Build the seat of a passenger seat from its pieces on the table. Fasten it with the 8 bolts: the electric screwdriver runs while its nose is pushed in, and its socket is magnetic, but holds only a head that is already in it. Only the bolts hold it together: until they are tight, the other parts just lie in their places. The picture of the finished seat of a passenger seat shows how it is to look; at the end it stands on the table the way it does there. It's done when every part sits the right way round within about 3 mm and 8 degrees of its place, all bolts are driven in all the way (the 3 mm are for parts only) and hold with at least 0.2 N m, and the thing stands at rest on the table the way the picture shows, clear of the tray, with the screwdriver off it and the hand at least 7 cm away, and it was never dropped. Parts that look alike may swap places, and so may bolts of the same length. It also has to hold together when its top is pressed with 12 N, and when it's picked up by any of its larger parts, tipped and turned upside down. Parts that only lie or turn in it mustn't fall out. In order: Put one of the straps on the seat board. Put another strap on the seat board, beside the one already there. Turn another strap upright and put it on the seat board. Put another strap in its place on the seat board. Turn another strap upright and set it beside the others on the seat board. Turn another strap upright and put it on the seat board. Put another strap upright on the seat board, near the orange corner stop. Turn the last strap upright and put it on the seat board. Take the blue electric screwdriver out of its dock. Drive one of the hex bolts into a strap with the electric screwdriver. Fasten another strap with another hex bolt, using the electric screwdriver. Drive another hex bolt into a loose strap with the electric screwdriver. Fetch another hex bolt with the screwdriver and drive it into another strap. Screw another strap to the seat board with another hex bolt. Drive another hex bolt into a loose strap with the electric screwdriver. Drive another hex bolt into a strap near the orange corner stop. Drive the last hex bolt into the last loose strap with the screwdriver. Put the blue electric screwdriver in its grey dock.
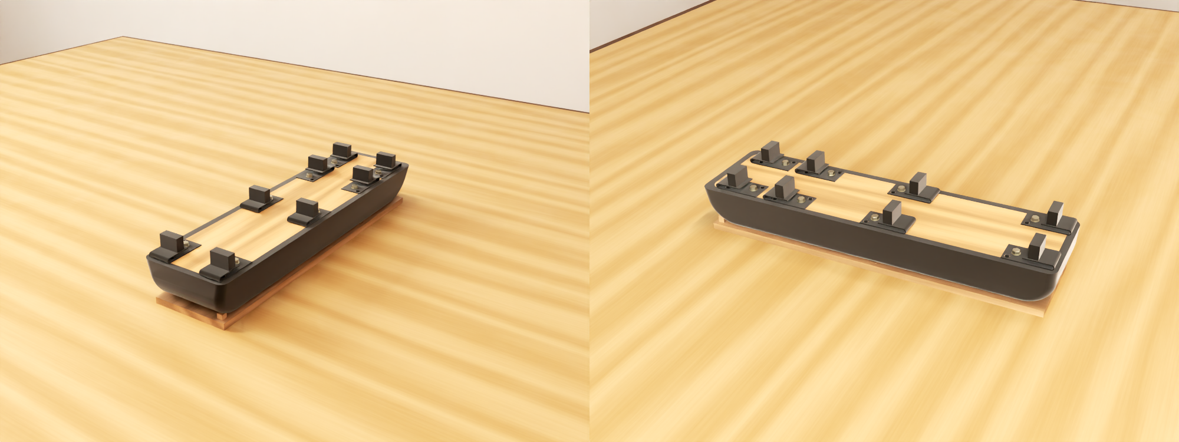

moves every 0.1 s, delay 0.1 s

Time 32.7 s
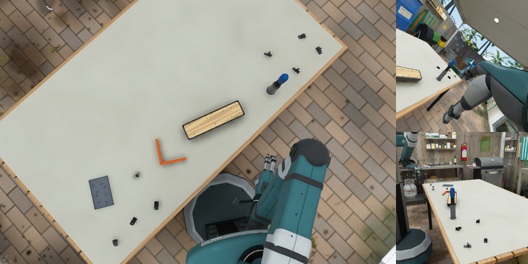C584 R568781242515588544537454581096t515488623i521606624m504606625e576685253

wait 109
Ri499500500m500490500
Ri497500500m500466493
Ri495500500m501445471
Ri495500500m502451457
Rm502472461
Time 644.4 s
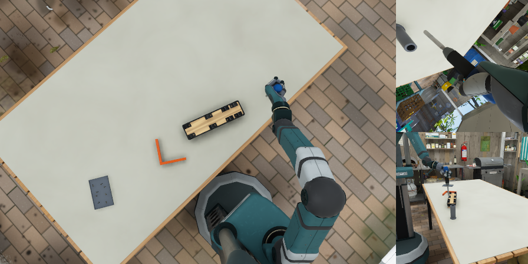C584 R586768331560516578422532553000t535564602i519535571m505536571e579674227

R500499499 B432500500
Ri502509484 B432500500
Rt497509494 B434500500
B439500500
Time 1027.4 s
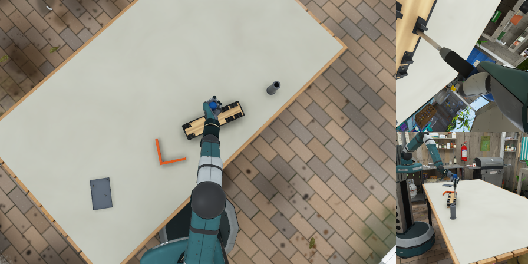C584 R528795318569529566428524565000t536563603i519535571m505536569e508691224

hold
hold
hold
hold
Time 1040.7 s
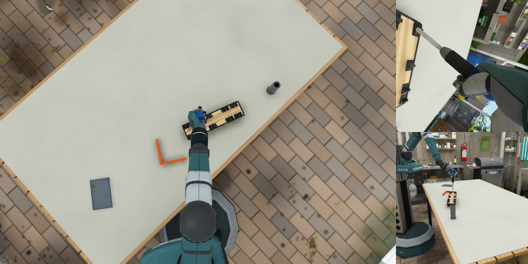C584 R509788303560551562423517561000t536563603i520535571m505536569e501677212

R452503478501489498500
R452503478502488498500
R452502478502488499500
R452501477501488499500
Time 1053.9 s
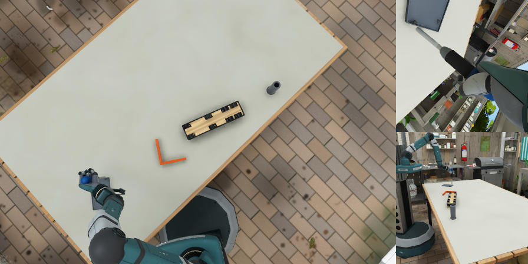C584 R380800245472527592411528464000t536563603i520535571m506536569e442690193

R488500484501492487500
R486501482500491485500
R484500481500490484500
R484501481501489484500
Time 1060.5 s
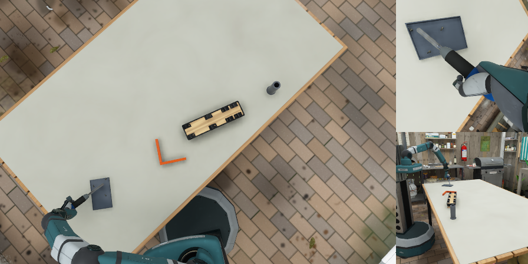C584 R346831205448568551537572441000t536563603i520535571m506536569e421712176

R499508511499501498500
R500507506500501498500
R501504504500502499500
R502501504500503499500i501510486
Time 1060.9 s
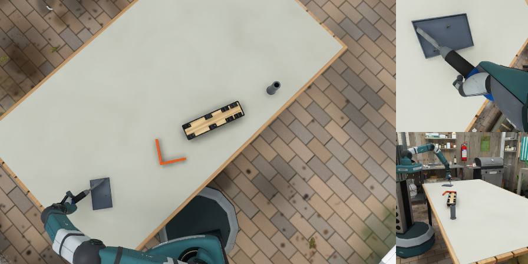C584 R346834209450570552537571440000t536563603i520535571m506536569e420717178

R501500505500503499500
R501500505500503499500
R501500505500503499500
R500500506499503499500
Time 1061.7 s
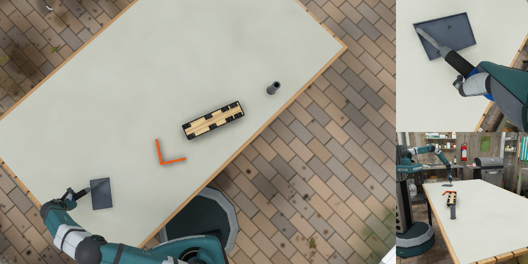C584 R346836214457572554534569436000t536563603i519535571m505536569e420721180

R499506503498501494500
R499506503498500495500
R499505502498500496500i502510487
R500503501499500497500
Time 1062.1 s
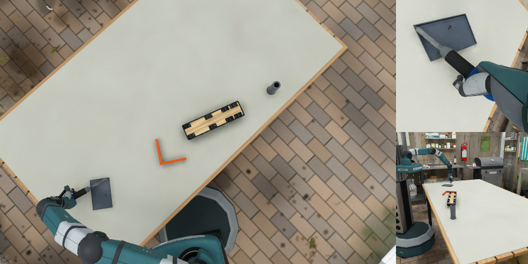C584 R346839215464577553539564434000t536563603i519535571m505536569e419729181

R501502502499500498500
R503502502
R505502503
R506502503500499500500m501509485
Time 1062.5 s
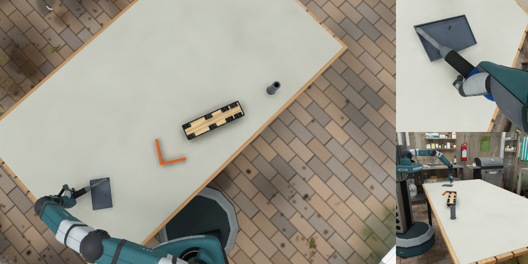C584 R346840215467579552540562432000t536563603i520535571m505536569e419733181

R505503503
R505503503
R504503503
R504502503
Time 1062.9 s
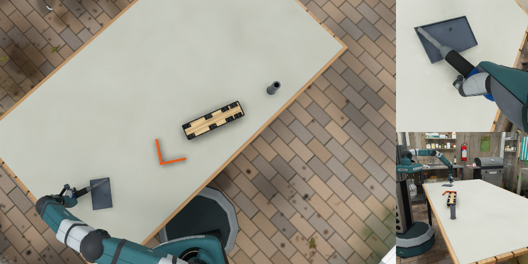C584 R347841216468579552540561432000t536563603i520535571m506536569e419733182

R504502503
Ri501510487
hold
hold
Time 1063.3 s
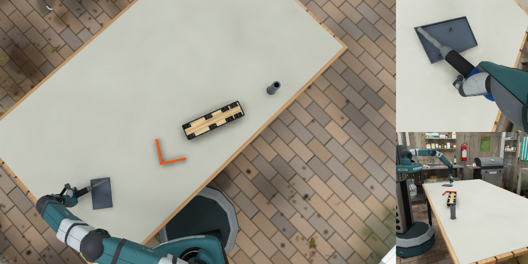C584 R348841216468579552540561432000t536563603i520535571m506536569e419733182

R501501501
R499499500
R498498499
R497497498
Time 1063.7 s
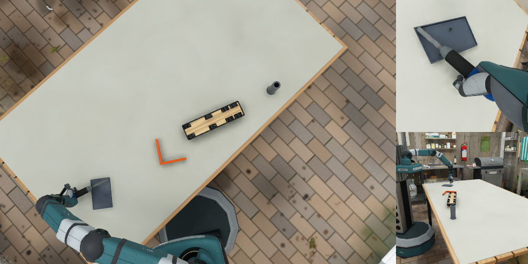C584 R347841216469579552540561432000t536563602i519535571m506536569e419733182

R497497498
R497497498
R497495497501499501500
R496490495501500503500
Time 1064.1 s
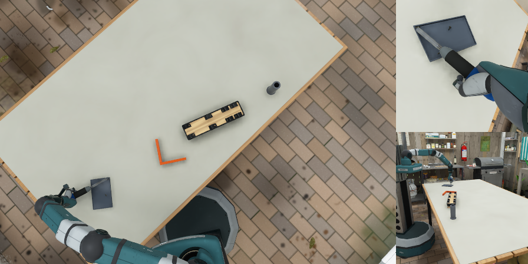C584 R346840215467579552540562432000t536563603i519535571m506536569e419733181

R495486492501500505500
R494482489502501506500
R494482490501502506500
R495486492501502505500
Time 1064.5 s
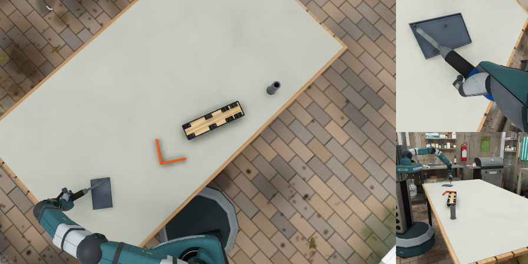C584 R343835212462575554535566433000t536563603i519535571m506536569e419726179

R496492494i502510487
hold
R500498499500500500500
hold
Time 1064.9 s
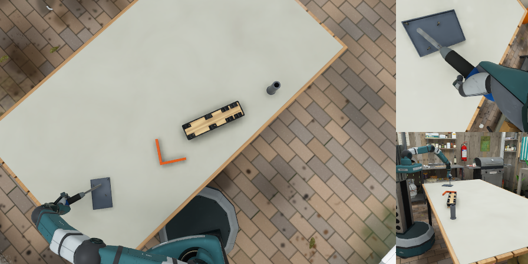C584 R341831210459573555531568434000t536563603i520535571m506536569e419721178

hold
hold
hold
hold
hold
hold
Rm500509484
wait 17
Rm501509485
hold
Ri501510486
hold
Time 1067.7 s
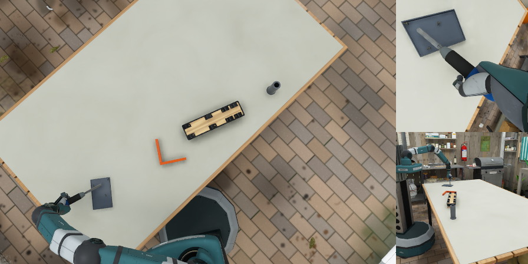C584 R341831210459572556530568434000t536563603i519535571m506536569e419721178

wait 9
R502497500500501500500
R504494501500503502500
R509489502501505505500
R514484502501507508500
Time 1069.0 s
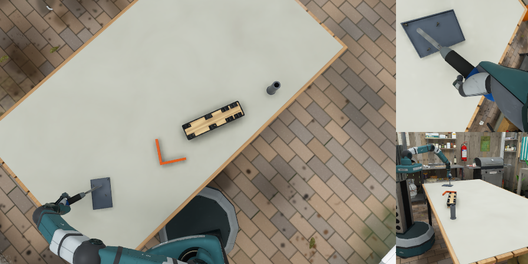C584 R342830210459571557527569433000t536563603i519535571m506536569e420719178

R518479501501509510500
R521475502501510512500i502510487
R522474502501511513500
R522475502500511513500
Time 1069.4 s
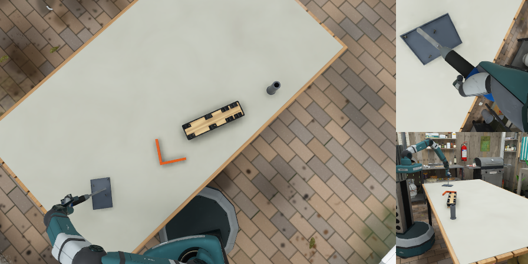C584 R350821212455562564505574432000t536563603i520535571m506536569e425704177

R521478502500511513500m500509485
R520482502500510514500
R519485502500510514500
R520487502499510514500
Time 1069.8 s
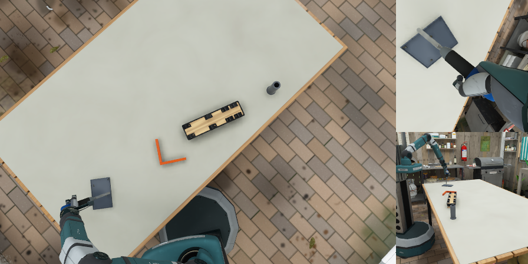C584 R359812213454552572478572434000t536563603i520535571m505536569e433690177

R520487502499510514500
R520486502499510515500
R520487502498510515500
R521489502498509515500
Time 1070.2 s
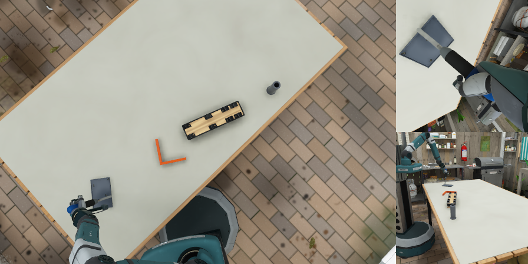C584 R367806214454543578453563438000t536563603i520535571m505536569e438684177

R521491503498509515500
R521493504498508515500
R520495504498508515500
R520497503498508516500
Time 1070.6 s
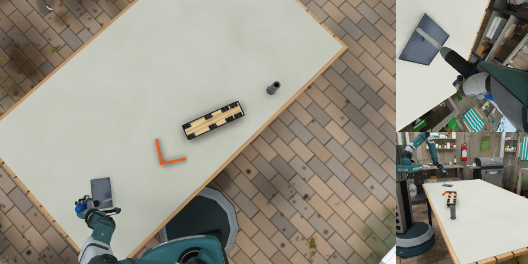C584 R376802215456535583433548444000t536563603i520535571m505536569e440682178

R520497502498507515500
R518497502498506514500
R514497502499505511500
R509499501499503507500
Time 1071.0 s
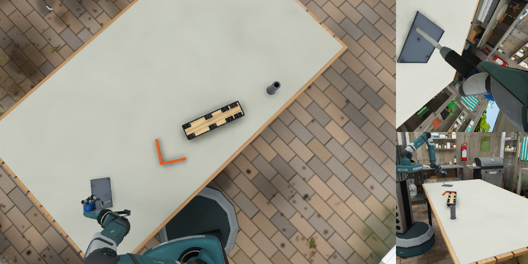C584 R384801216457528586419529450000t536563603i520535571m505536569e439685181

R505499500
hold
R500499500500500500500
R500500500
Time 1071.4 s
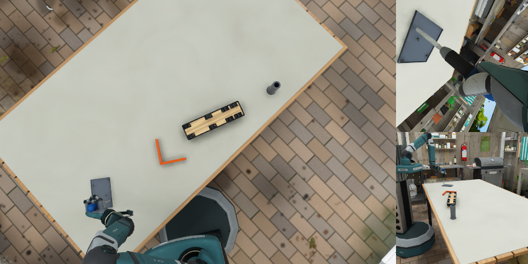C584 R386800216457527586417526451000t536563603i520535571m505536569e438687182

hold
R500499500499500500500
Ri501510487
hold
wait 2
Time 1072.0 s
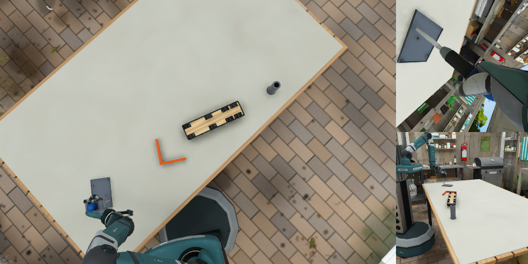C584 R386800217458527587416525451000t536563603i519535571m506536569e438687183

hold
hold
hold
Rm501509485
hold
hold
hold
hold
hold
hold
hold
hold
hold
hold
hold
Ri502510487
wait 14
R500499500499500500500
R500499505499501501500
R499499511499502501500
R497501516500503501500
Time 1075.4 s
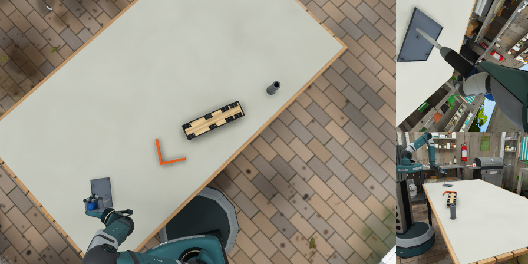C584 R386800218458527587416524452000t536563603i520535571m506536569e438687183

R497503518500503501500
R498505514499503501500
R500507506
R500505501m500509484
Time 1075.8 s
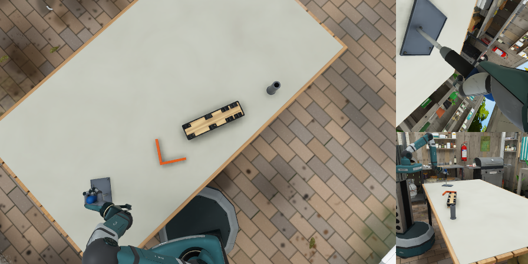C584 R384802225462526589413523456000t536563603i520535571m506536569e438690186

R499502498
R499500496500499499500
R499499495
R498499494499499500500
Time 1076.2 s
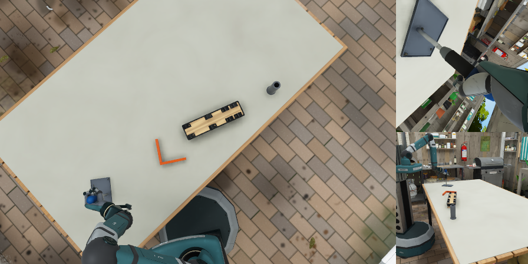C584 R384803224461526589414524455000t536563603i520535571m505536569e437691187

R497499494499499500500
R496500494499498500500
R495500495
R494500497
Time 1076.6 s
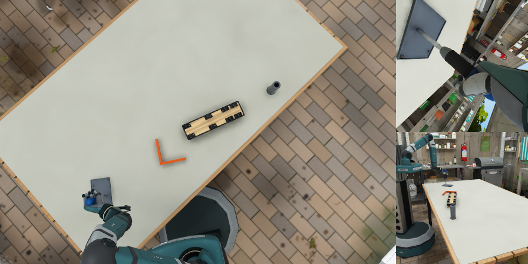C584 R383804222460526588414523454000t536563603i520535571m505536569e436691186

R493499498500499500500
R493499498
R494499498499499499500
R494499499
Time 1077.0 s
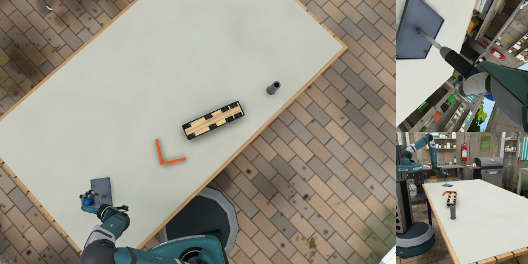C584 R380804221458526587415523453000t536563603i520535571m505536569e435692185

R494499501i501510487
R494500503
R495500504m501509485
R497499504
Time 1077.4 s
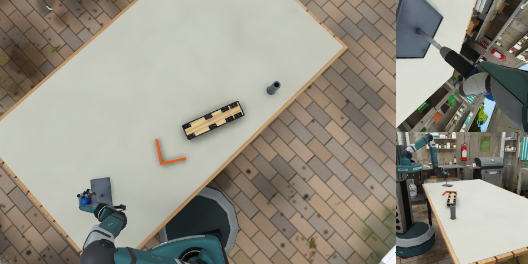C584 R377804222458526587415524452000t536563603i519535571m505536569e435692185

R498499504500501500500
R499499504
R500500504
R500499502
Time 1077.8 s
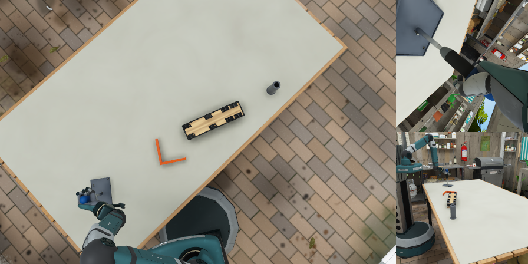C584 R376804224459526588415524453000t536563603i519535571m506536569e435692185

R500497501499500500500
R498493501
R497490502
R496491503
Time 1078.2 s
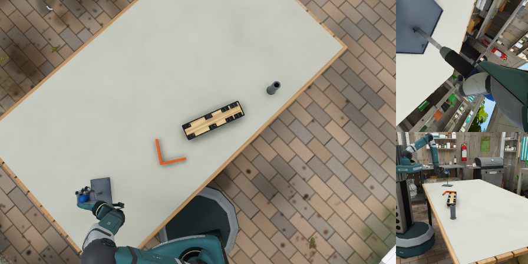C584 R376802225459526588415523454000t536563603i519535571m506536569e436692185

R497493503499500500500
hold
hold
Rm500509485
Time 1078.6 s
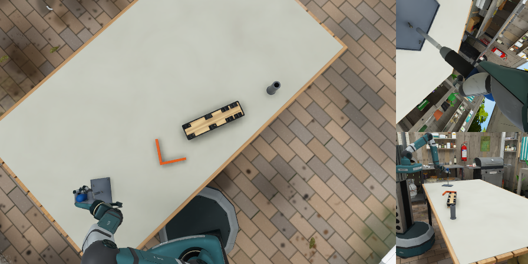C584 R375800226460526588414523454000t536563603i519535571m506536569e437689185

R500499500
hold
hold
hold
hold
hold
Ri502510487
hold
hold
Rm501509485
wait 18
Rm500509485
hold
hold
hold
hold
hold
hold
hold
hold
hold
R502501500499500500500
R504503501
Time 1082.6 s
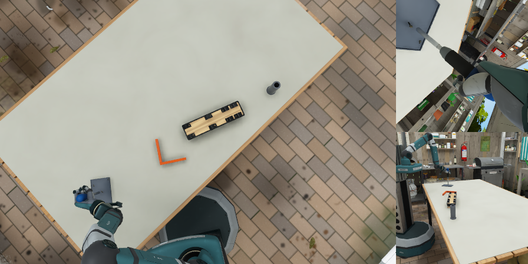C584 R375800226460526588414523454000t536563603i520535571m505536569e437689185

R504505502499501500500
R504506502
R503506500
R502504499
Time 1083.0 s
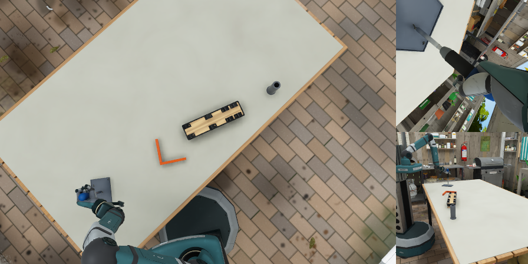C584 R376802227461526588414523455000t536563603i520535571m505536569e437691186

R502503497m501509485
R503502496500499499500
R505501492
R507501488500498500500
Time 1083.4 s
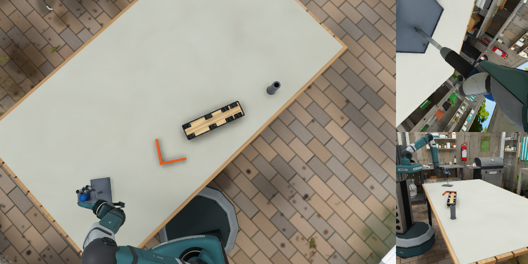C584 R377802226461527588414523455000t536563603i520535571m505536569e436691186

R508502485500498500500
R509502484500498500500
R509502484500498500500
R509502484500497499500
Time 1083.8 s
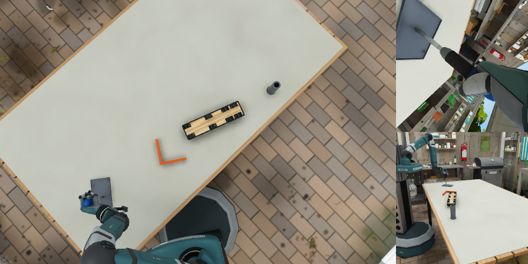C584 R380802220458526587415522452000t536563603i520535571m505536569e436691184

R508502484500497499500
R509501485500497500500
R508502486
R507502487500498500500
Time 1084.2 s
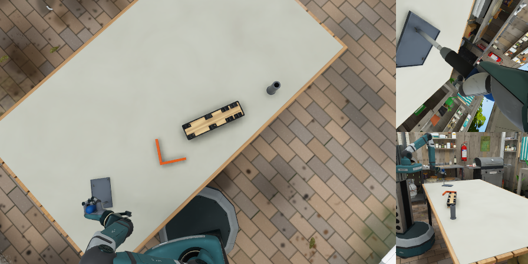C584 R384802213455527585417523449000t536563603i520535571m505536569e435690182

R505502490500498500500
R502502493
R499502495500498499500
R498502495
